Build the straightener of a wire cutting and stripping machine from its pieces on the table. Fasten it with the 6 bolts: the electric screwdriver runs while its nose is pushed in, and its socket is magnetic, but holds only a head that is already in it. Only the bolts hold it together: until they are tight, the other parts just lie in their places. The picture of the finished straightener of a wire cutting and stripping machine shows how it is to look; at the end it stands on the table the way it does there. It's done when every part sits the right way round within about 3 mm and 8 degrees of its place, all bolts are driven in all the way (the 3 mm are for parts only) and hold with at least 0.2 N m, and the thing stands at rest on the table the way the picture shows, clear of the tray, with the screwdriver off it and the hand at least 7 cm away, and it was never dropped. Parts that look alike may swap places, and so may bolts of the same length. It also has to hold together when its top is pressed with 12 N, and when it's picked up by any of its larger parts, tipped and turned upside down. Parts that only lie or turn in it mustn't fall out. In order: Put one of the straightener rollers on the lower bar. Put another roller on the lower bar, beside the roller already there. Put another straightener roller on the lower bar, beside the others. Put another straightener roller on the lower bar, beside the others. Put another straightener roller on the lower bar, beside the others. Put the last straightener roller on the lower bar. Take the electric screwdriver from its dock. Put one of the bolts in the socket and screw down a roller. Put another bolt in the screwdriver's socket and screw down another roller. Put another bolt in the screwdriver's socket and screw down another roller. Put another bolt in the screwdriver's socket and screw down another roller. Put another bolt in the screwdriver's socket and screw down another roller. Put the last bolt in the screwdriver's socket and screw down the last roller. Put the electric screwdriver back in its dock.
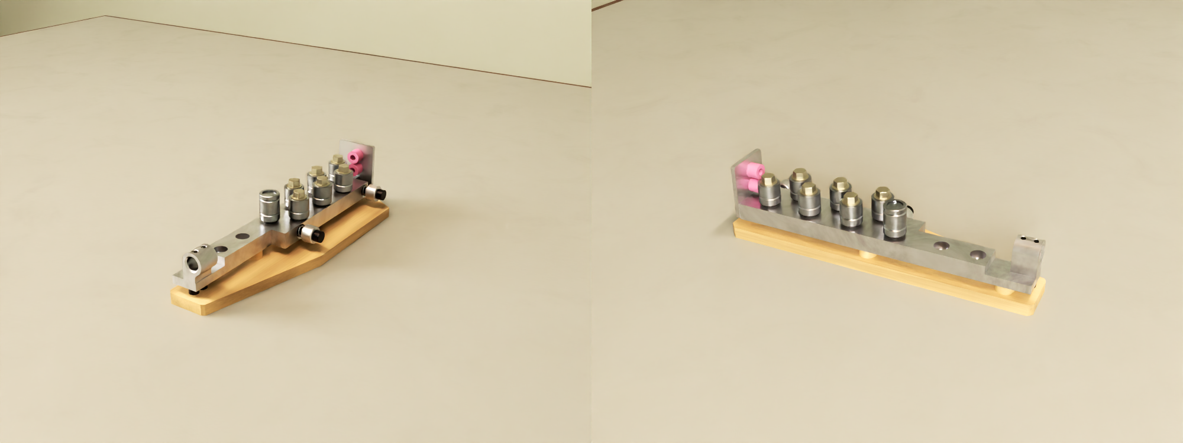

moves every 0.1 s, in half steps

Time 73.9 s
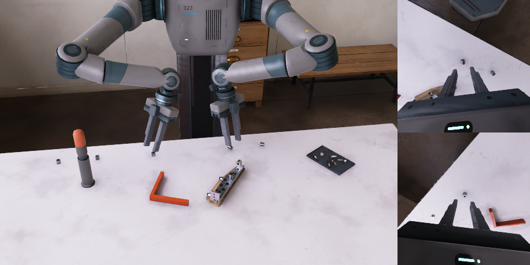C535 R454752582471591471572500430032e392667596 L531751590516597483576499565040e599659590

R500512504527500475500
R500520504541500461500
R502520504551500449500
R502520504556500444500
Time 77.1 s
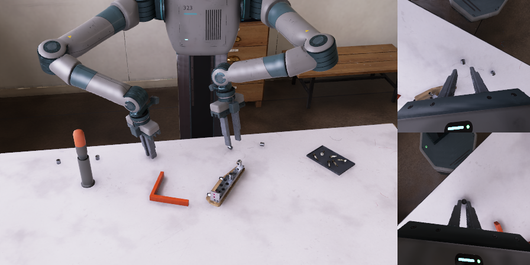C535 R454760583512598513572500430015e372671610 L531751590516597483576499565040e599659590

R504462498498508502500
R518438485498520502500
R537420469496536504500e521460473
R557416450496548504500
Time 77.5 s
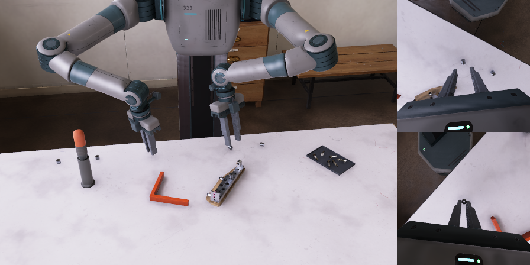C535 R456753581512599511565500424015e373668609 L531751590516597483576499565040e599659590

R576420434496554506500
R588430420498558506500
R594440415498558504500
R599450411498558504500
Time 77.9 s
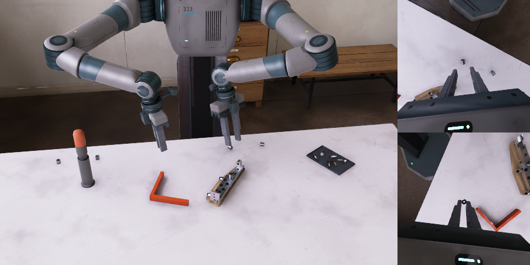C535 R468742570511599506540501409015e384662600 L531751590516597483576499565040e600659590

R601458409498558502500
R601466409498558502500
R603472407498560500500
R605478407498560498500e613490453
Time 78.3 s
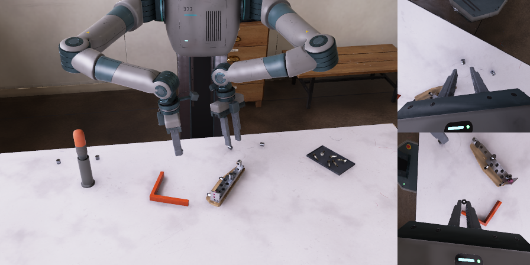C535 R484736555511599502510501401015e400660591 L531751590516597483576499565040e599659590

R605486407498560498500
R603496409498560496500
R603506409496562496500
R596522415496562494500
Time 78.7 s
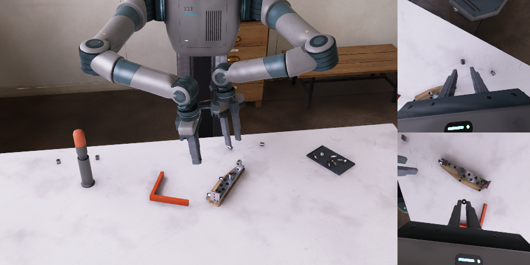C535 R500735540513599499478501402015e418660585 L531751590516597483576499565040e599659590

R588538420494562494500
R568552440494554494500
R545558461494542496500
R523550481496528498500
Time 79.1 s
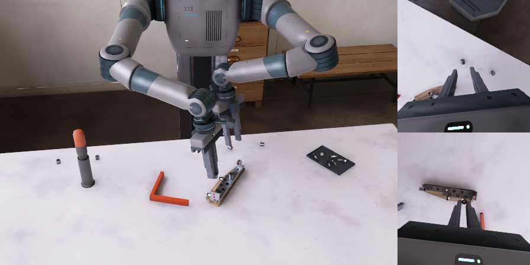C535 R512742530514599493450501413015e432664583 L531751590516597483576499565040e599659590

R508534492
hold
hold
R500500502498500498500
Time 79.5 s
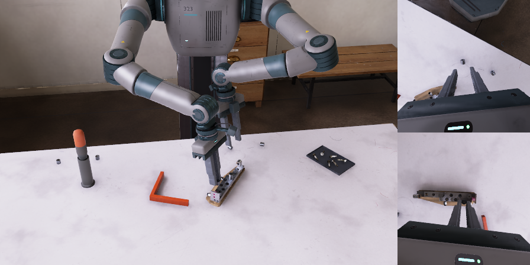C535 R513746528514599491445500417015e434667583 L531751590516597483576499565040e599659590

hold
hold
hold
hold
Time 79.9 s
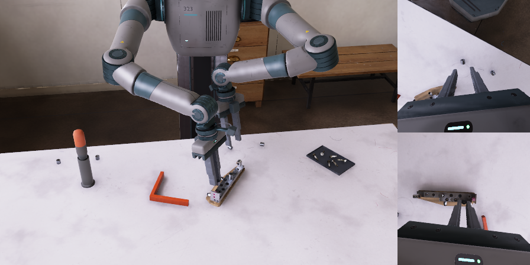C535 R513746528515599491445500417015e433667583 L531751590516597483576499565040e599659590

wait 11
R498500502
R498510502
R498520500
R498526500
R498526500
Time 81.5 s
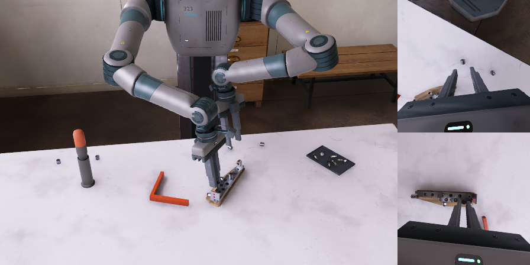C535 R513749528515599491445500416015e434668583 L531751590516597483576499565040e599659590

R498520500
R498516502
R498512502
R500510502
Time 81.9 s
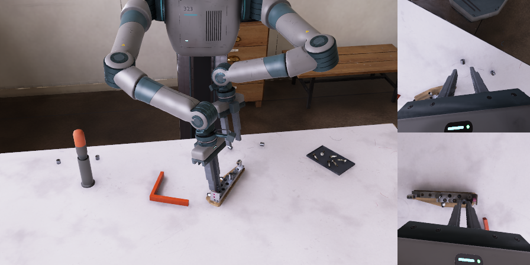C535 R513752528515599491445500417015e434670583 L531751590516597483576499565040e599659590

R500508502
R500506502
hold
hold
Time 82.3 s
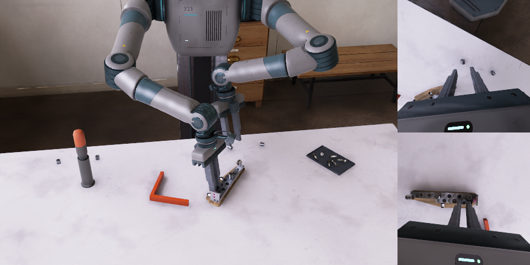C535 R513753528515598491445500417015e434671583 L531751590516597483576499565040e599659590

hold
hold
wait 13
R498500502500500500505
hold
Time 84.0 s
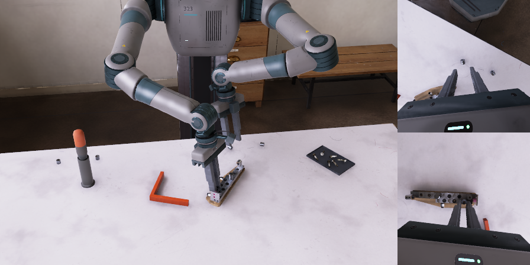C535 R513753528515598491445500417019e434671583 L531751590516597483576499565040e599659590

hold
hold
hold
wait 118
R500488504 L496504506496502500486
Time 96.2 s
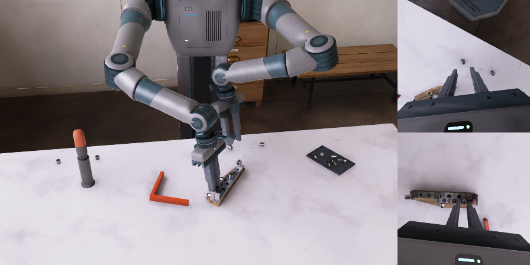C535 R513753528515598491445500417020e434671583 L531751590516597483576499565040e599659590

R498468504 L490516514492504496500
R486444508502498504500 L483526522490506492500
R461426519506492508500 L479530523488506490500
R433424532508486514500 L481528521488506490500
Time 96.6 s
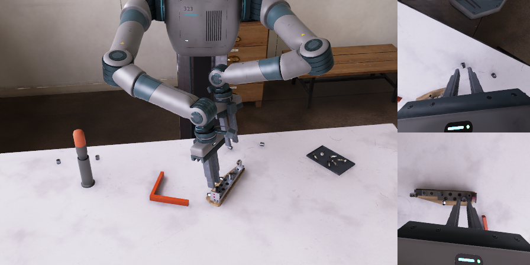C535 R511747529513599492446500416020e432667583 L529754592519596478578499563026e594662588

R405434545510484516500 L485528518490504494500
R384454555511482518520 L490524512
R374470560511482518500 L494520508
R368482562511482518500 L498516504498500498500
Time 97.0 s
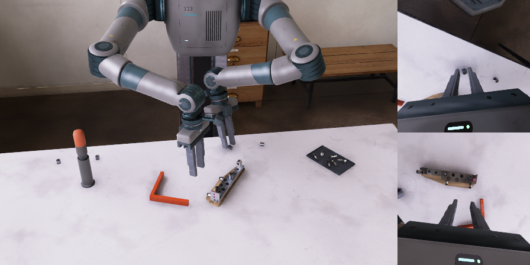C535 R496739536505600497454500411040e421660584 L527759594521594474579500562026e589666587

R366490564509484518500 L500512504
R364496564509484518500 L500508502
R366500566507484518500
R366502566508484516500e409484535 L500502502500500500487
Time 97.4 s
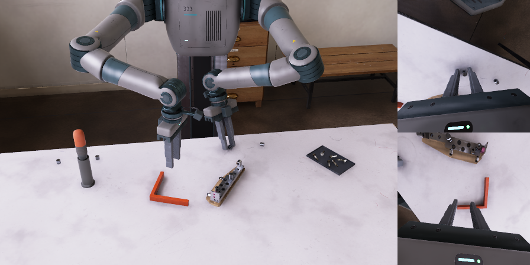C535 R475738545496600501462500408040e405658588 L527760595522594473579500562026e588667587

R364504564508484516500
R364508564508486516500
R366510564507486518500
R366512564507486518500
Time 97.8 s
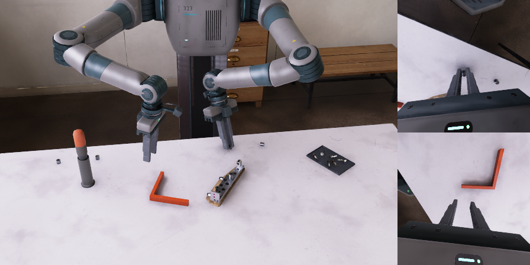C535 R455739555488599504469500405040e390655595 L527760595522594473579500562015e588667587

R366514564507484518500
R366516564505484518500
R370516564505484518500
R370518562505484518500e428496556
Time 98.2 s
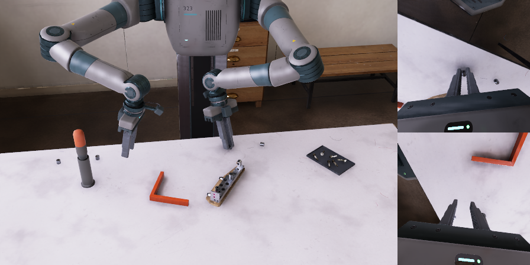C535 R434742565478597505477500403040e377655604 L527760595522594473579499562015e588667587

R372520562505484518500
R374524560503484520500
R378528559503484520500
R392532553503484520500
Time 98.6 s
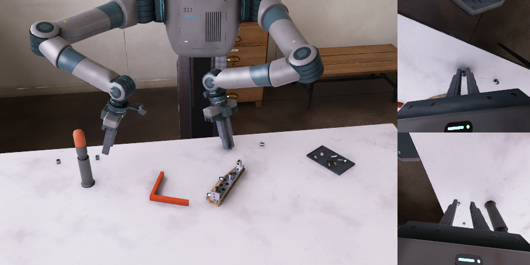C535 R414746574468595504486500401040e366655613 L527760595522594473579499562015e588668587

R417534542503486518500
R443530530502488516500
R470518517
hold
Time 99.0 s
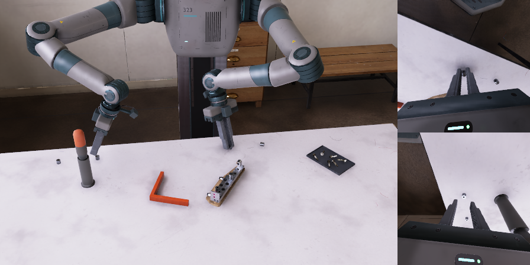C535 R403751579460592503493500400040e362657618 L527760595522594473579499562015e588668587

hold
hold
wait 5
L500484500500496502500
L500462494502492502500
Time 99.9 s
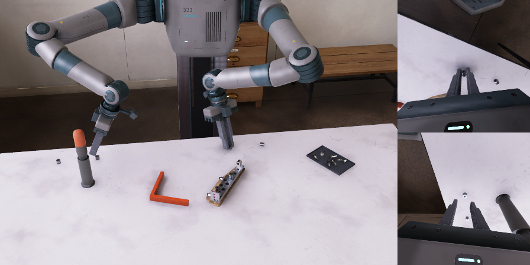C535 R402751579459591503493500400040e362658618 L527760595522594474578499562015e588668587

L499436472508480508500
L499422448518466517500
L496422422529458529500
L495428406537454541500
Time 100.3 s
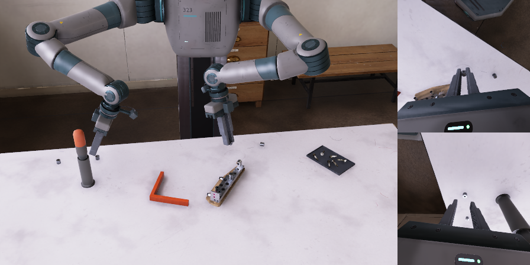C535 R402751579459591503493500400040e362658618 L527750588519597483569499573015e595661588

L495438398541454553500
L495446394540456561500
L495456394538456569500
L495460392534458573500
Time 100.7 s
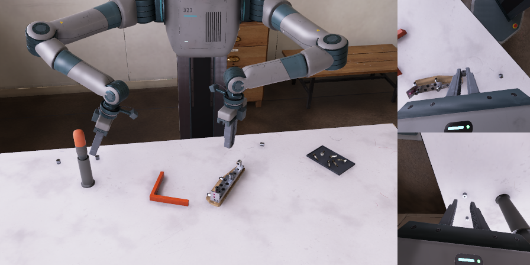C535 R403751579459591503493500400040e362658618 L525742572491599507550498587015e611661595

L495468392530458575500
L497472392526458577500
L497478394522458579500
L497482394518458579500
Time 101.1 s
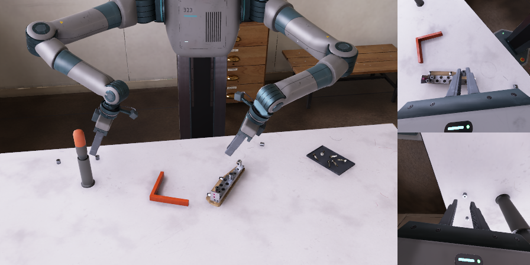C535 R403751579459591503493500400040e362658619 L524737556451586516530499595015e621672602

L497490394514456580500
L499498394510456580500
L501514400506454578500
L501528406502452572500
